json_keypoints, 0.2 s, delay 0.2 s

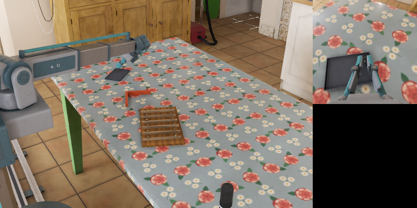R 712 443 43, -39 60 -70, 84 55 0, 11. Base. Camera -124 -1386 914, 44 75 -50, 86 -52 -2
{"arm": {"points": [758.2, 371.1, 127.1, 698.6, 434.1, 42.6, 724.8, 451.1, 42.7]}, "base": [0.0, 0.0, 0.000]}

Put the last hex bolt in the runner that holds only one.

{"arm": {"points": [752.7, 376.1, 107.9, 695.1, 440.9, 23.5, 721.8, 457.1, 23.5]}}
